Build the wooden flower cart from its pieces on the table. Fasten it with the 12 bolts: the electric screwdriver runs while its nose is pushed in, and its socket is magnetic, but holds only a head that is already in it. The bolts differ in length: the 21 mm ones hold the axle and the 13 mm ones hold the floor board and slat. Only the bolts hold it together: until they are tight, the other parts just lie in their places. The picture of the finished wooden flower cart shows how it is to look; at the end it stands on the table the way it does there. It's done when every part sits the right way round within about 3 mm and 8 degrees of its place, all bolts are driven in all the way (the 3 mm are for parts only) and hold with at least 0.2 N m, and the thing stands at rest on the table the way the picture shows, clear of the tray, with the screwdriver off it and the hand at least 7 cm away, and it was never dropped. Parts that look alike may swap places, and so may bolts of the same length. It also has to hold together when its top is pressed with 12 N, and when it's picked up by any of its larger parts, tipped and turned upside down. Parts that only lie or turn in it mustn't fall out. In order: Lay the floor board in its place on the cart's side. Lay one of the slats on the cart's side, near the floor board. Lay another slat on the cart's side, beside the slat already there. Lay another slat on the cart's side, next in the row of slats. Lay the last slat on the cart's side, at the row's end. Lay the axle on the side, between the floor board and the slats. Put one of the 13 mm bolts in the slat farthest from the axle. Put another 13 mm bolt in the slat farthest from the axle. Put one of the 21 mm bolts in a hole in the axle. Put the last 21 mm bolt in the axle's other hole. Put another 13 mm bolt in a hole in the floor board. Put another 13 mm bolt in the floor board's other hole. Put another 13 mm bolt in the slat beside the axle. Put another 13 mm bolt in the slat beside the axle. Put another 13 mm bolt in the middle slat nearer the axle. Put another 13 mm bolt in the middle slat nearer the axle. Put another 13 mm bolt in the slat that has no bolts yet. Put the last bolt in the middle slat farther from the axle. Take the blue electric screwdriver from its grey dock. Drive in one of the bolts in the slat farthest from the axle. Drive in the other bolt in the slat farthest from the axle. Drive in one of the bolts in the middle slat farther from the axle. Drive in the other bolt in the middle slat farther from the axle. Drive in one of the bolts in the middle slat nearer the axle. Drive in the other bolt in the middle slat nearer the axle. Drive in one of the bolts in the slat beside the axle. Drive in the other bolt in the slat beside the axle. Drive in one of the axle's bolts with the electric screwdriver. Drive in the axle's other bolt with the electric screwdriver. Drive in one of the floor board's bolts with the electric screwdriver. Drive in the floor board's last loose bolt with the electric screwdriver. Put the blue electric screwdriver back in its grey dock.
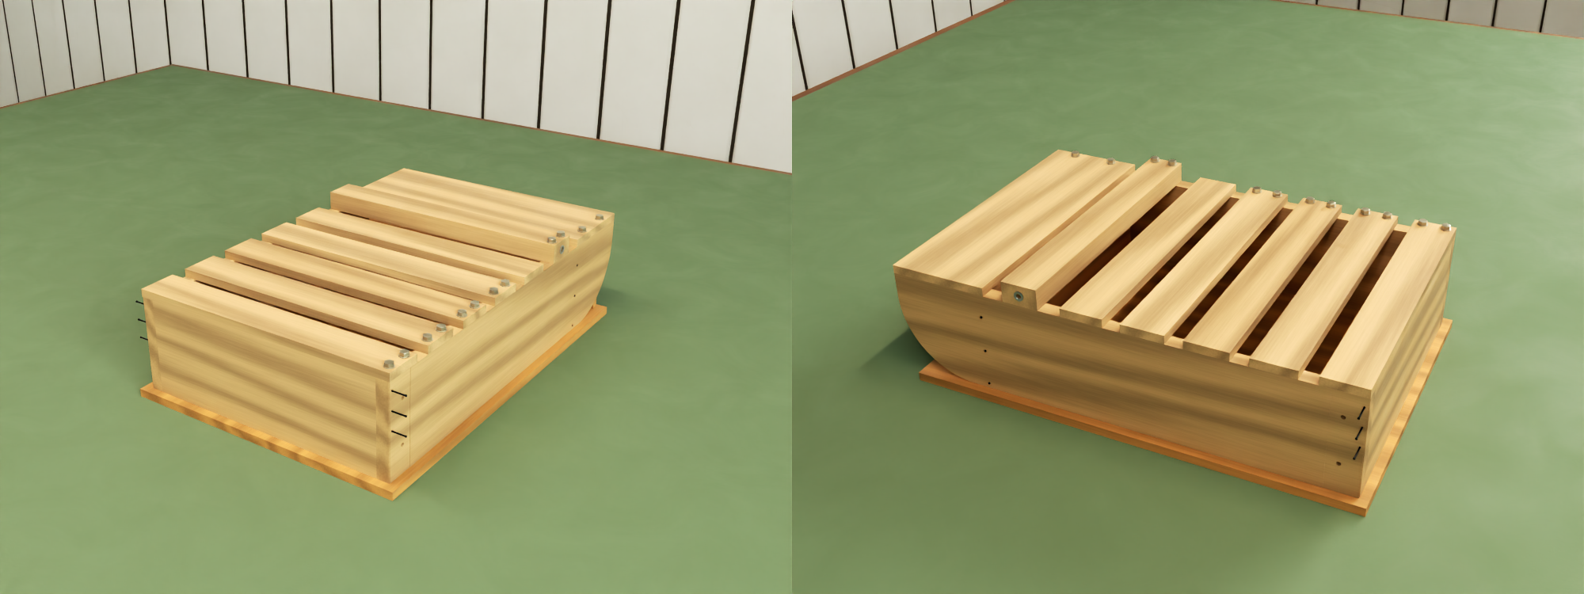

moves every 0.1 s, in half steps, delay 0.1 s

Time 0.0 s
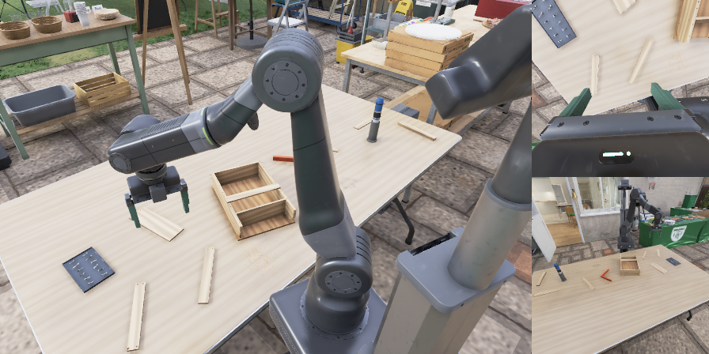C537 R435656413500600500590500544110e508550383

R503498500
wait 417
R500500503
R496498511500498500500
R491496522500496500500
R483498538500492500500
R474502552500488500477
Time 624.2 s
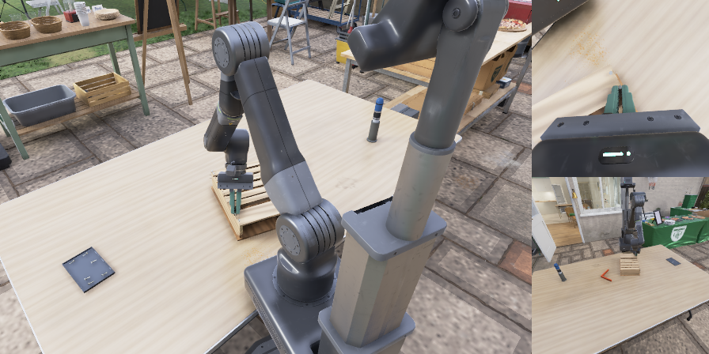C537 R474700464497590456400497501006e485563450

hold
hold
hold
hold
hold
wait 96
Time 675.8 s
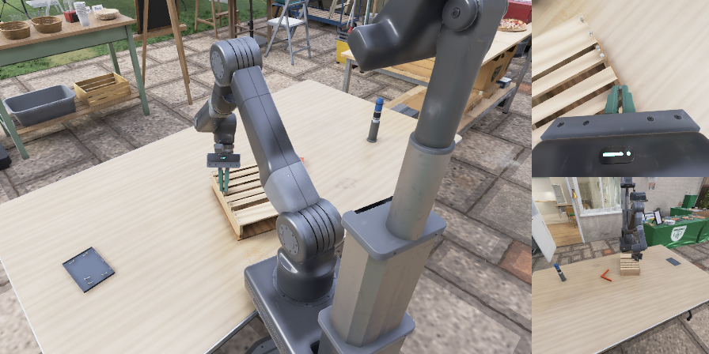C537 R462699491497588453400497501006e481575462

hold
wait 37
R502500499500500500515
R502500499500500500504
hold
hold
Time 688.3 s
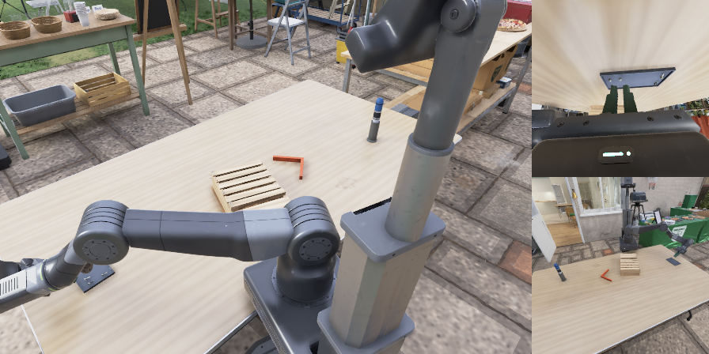C537 R363712410548571552426500567010e418632378

R519516516
R518518517
R515518516
R511514512
R508508507
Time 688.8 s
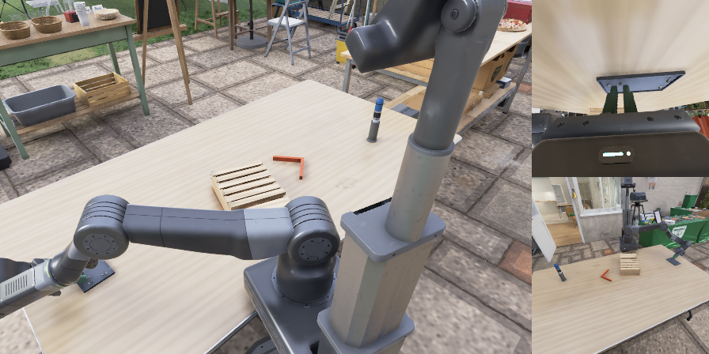C537 R367717415548571552426501567010e418630381

R504504502
hold
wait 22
R503498500
R503496500
R504496502
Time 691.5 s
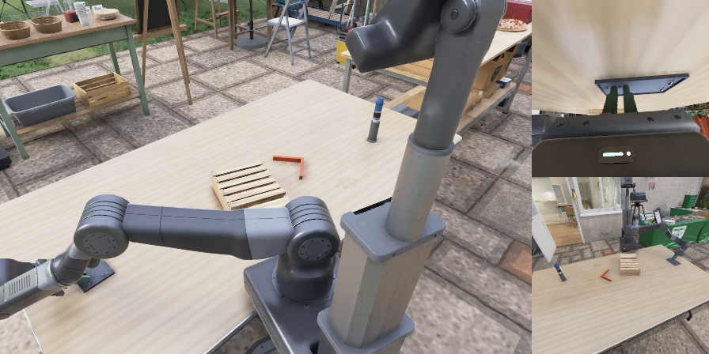C537 R367719415548571552426500567010e418630381

R506500501
hold
hold
hold
R503500500
hold
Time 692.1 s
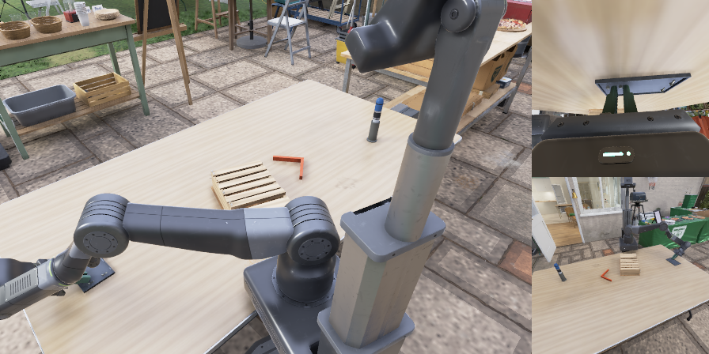C537 R367719415548571552426500567010e418630381

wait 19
R502498499500498500490
hold
hold
hold
hold
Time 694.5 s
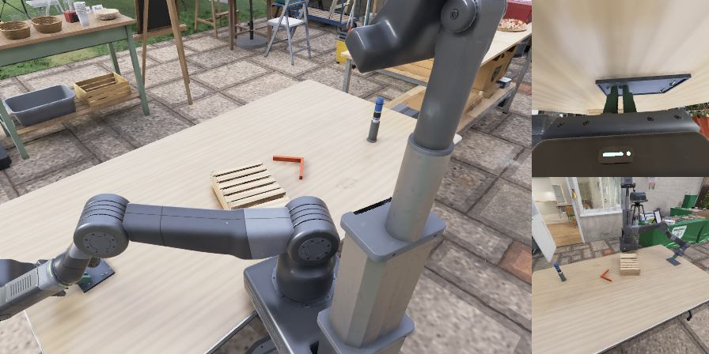C537 R368719415547571553425501566006e418630381

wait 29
R501496502
R501490502
R504480502500500503500
R512470506498498504500
R522460516492496506500
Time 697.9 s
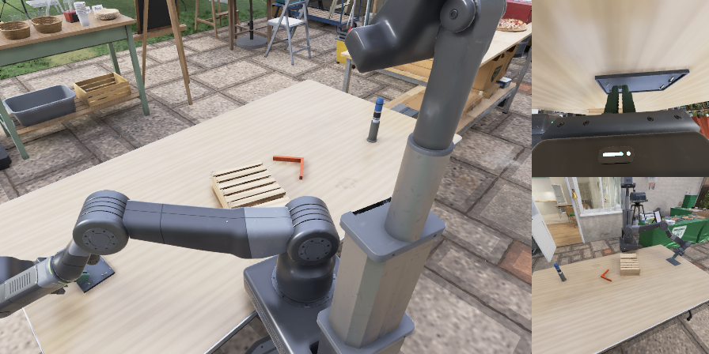C537 R368716416546571552425500566006e419627381

R533452527489494508500
R543446537486490511500
R551446544482486513500
R559450551479486516500
R563456553476486515500
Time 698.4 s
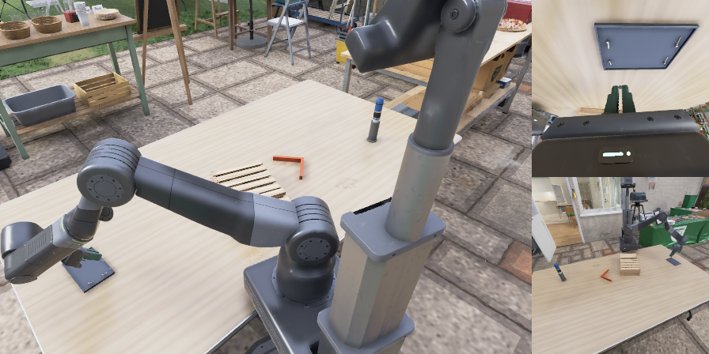C537 R380702427533583545419500558006e430595390

R565460553476486515500
R569462555476484515500
R572466556475484514500
R573472560475486514500
R574478562476486511500
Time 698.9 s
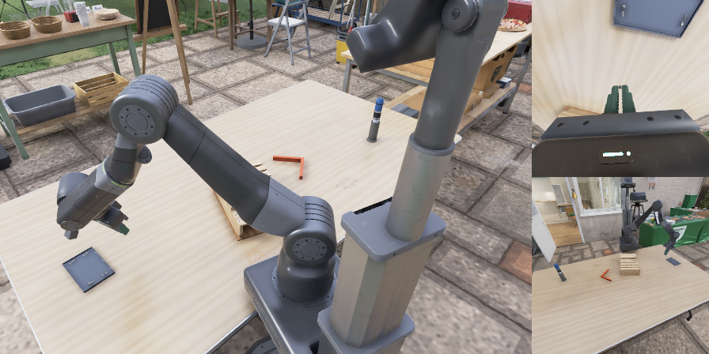C537 R397694442515595528411501546006e448571404

R574480562476484511500
R574482562476484511500
R574484562474486509500
R576486560474486509500
R579486558473484508500
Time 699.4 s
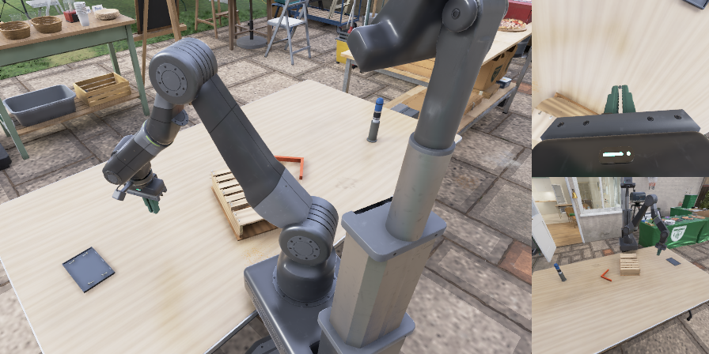C537 R415690457505600508406501534006e461563416

R578486556473484508500
R573488560473484508500
R573494560474484505500
R578498556472484503500
R581500557472484503500
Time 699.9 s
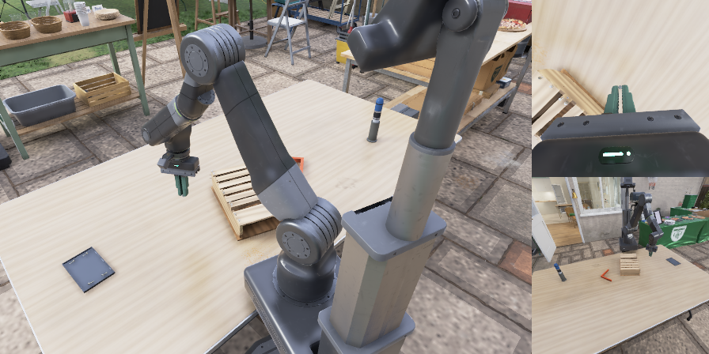C537 R437687475499598481402502518006e474561436

R582502558474486505500
R579504558472486503500
R575508553474486502500
R565518546478488501500
R554526535483490500500
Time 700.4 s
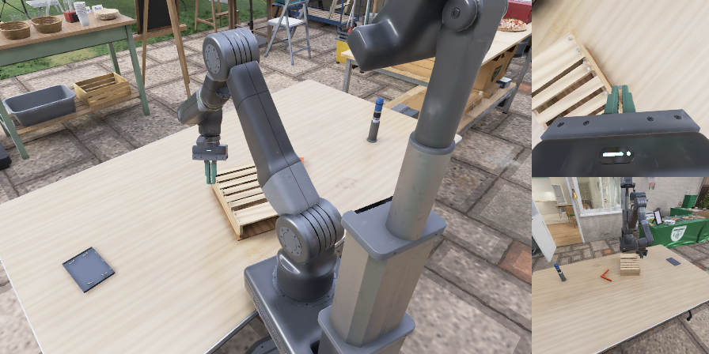C537 R456690491499591458400502505006e481569455

R538530524487492500500
R522528513
R511520504497498500500
R506512501
hold
